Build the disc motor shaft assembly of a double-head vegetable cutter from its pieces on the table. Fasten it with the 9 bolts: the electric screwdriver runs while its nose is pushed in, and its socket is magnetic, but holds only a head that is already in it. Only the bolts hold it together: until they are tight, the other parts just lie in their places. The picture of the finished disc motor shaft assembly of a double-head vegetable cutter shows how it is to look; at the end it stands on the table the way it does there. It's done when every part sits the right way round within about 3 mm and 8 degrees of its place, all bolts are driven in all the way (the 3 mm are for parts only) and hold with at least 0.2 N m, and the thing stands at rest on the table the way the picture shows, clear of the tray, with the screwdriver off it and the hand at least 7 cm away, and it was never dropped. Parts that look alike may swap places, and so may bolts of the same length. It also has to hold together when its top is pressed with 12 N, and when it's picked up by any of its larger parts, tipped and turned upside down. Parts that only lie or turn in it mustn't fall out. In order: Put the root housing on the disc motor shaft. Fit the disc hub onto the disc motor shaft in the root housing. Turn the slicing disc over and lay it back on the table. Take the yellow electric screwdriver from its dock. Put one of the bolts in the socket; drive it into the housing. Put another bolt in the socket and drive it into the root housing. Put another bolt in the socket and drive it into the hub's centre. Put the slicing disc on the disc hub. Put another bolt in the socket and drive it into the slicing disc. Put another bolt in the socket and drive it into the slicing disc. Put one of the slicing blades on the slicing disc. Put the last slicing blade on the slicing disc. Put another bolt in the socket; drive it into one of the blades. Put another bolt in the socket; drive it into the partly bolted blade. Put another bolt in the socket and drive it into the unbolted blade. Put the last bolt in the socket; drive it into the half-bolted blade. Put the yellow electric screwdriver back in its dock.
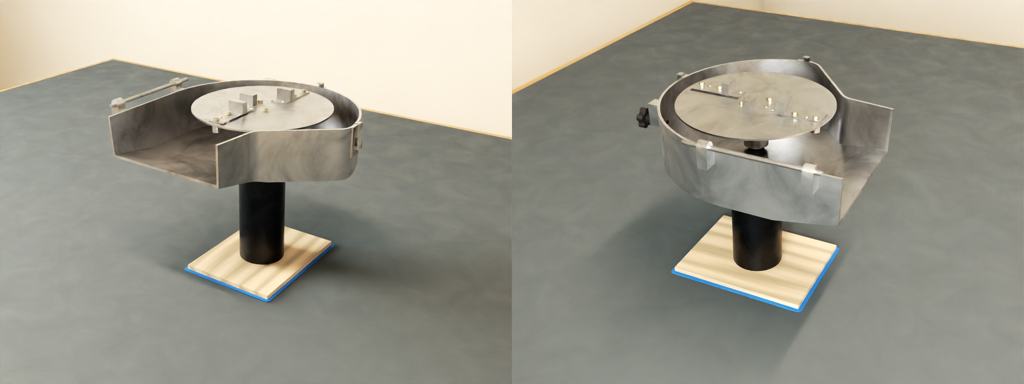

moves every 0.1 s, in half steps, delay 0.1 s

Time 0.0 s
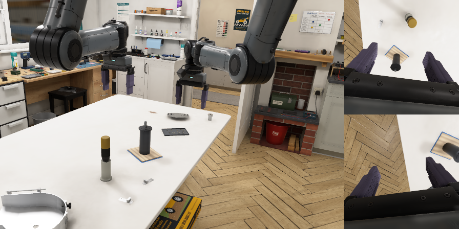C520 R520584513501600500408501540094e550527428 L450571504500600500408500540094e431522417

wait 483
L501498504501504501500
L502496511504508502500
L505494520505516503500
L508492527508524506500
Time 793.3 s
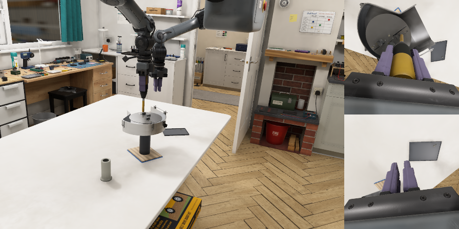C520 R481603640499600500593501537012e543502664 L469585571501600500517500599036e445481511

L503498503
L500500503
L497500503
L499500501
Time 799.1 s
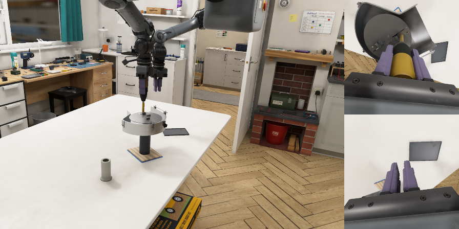C520 R481603640499600500593501537012e543502664 L468589571501600500516500599036e446484511

hold
hold
hold
hold
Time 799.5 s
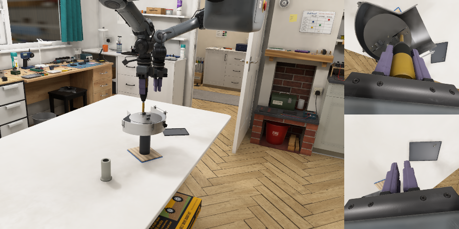C520 R481603640499600500593501537012e543502664 L468589571501600500515500599036e446484511

hold
hold
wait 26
R504504502501494499500 L500502500
R510512502503486497495 L500494500
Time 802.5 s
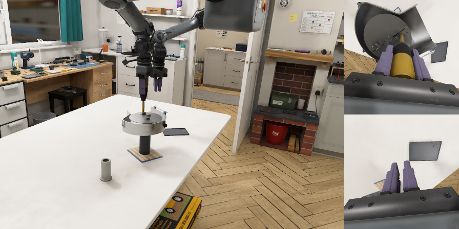C520 R481603640499600500593501537012e543502664 L468589571501600500516500599036e446484511

R521522503502472496500 L500480500
R532532503503456495500 L499466501
R539544505506442492500 L490450504
R545554505506430489500 L479444503
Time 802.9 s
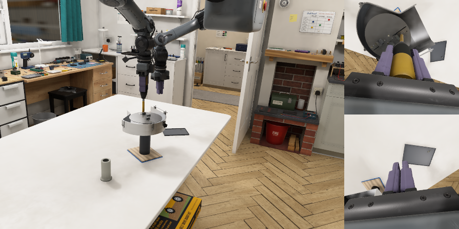C520 R486608641502600503582497557005e543503664 L468585571501600501516499599036e445481510

R549558507505426488500 L461446505
R552556507504426486500 L444456510
R552556507502426485500 L430462515
R552556507501426483500 L420464515
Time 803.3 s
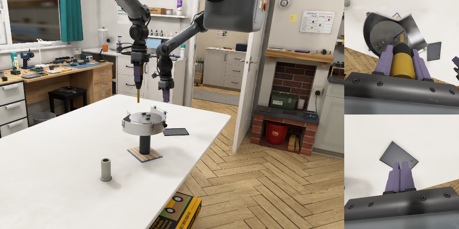C520 R496621642509599510539488591005e542506662 L460574573501600501516499599036e444474508

R552556507501424480500e480514483 L414466518e502470509
R551556508501426480500 L413466519
R548556508498428480500 L421470517500500503500
R553558509496428477500 L433476515
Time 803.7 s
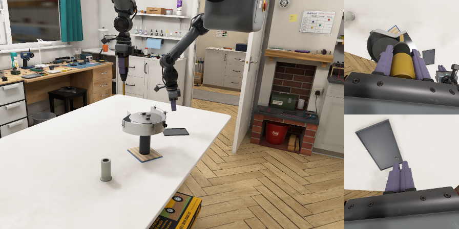C520 R508633643516597517481486597005e538510659 L441566576501600500516500599036e444468509

R549556507496432477500 L450482510
R541556506495442480500 L466486507
R531550505495458486500e496534471 L480492505
R521542505498472491500
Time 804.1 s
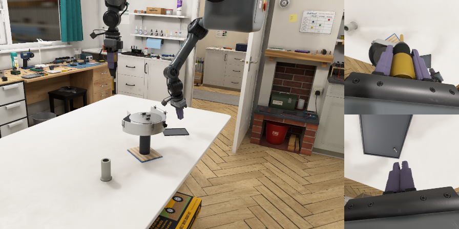C520 R518647644522595524434496575005e534516652 L430562579500600500516500599036e445466512

R511532503499484496500
R503522500
R499512499
R500504500
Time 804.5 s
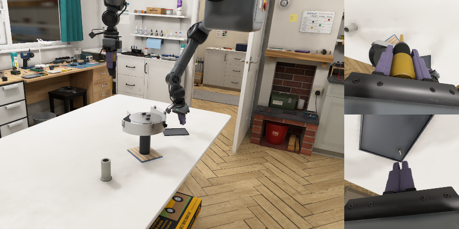C520 R522654644522594526424500565005e534521647 L429562579500600500516500599036e446466513

hold
hold
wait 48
R500502500
R500510500
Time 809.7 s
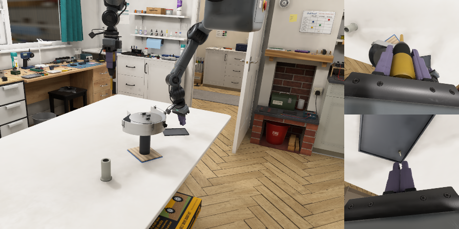C520 R522655644522594526424500565005e534521647 L429562579500600500516500599036e446466513

R500516500
R500520500
R499522501500502500500
R499518501
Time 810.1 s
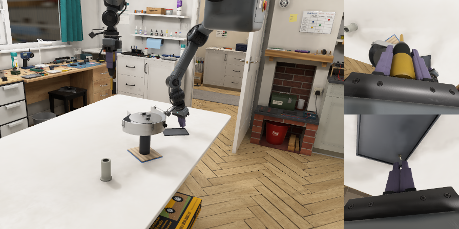C520 R522658645523594526425500566005e534524645 L429562579500600500516500599036e446466513

R497510500
R500506500
R500506500
R499504499
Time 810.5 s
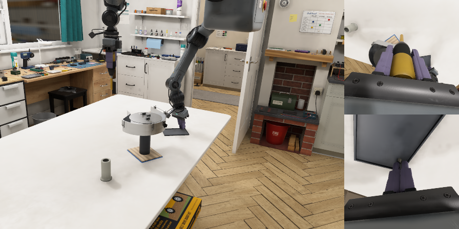C520 R522661645523594525425500566005e533526642 L429562579500600500516500599036e446466513

R496502496
R491500492
R487500488
R487500485
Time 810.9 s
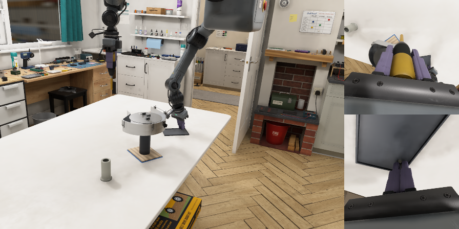C520 R520661643523594525425500566005e533527641 L429562579500600500516500599036e446466513

R488500487
R491500490494500505500
R493500493485500513500
R500500503476500521500
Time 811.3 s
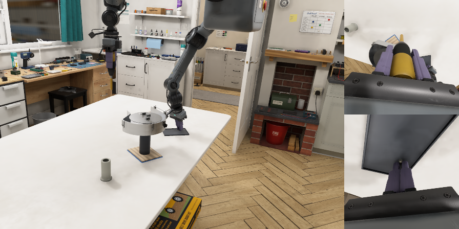C520 R518661640520596522425500566005e532527640 L429562579500600500516500599036e446466513

R504500504470500527500
R504496504473500524500
R501496501479500519505e550488535
R497498500
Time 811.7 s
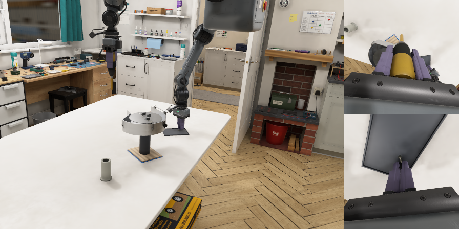C520 R518661641503600503425500566005e542522652 L429562579500600500516500599036e446466513

hold
hold
hold
hold
hold
